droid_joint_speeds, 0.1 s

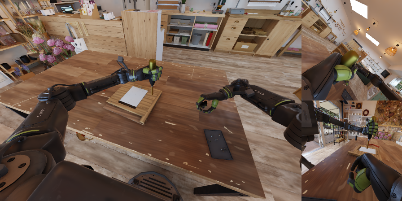R joints 85 27 -106 45 -19 94 109, 486 -138 104, -58 26 -77, 4 96 29, 0, tips 18 37 107, 19 57 108, 6 43 74, -10 40 66, -21 39 60. L joints 69 48 -78 80 5 51 158, 520 95 269, -44 -89 8, -89 42 -18, 0, tips 37 -65 102, 20 -35 72, 5 -33 72, -9 -29 69, -20 -28 67. Torso joints 332. Base. Head 17 47. Camera 101 24 541, 65 20 -73, 29 -96 0

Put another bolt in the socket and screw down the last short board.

[0.09, 0.01, -0.04, 0.19, -0.29, 0.06, -0.43, 1.00, 0.000, 0.000, 0.000, 0.000, 0.000, 0.000, 0.000, 0.000, 0.000, 0.000, 0.000, 0.000, 0.000, 0.000, 0.000, 0.00, 0.00, 0.00, 0.00, 0.00, 0.00, 0.00, 1.00, 0.000, 0.000, 0.000, 0.000, 0.000, 0.000, 0.000, 0.000, 0.000, 0.000, 0.000, 0.000, 0.000, 0.000, 0.000, 0.000, 0.000, 0.000, 0.00, 0.00, 0.00]
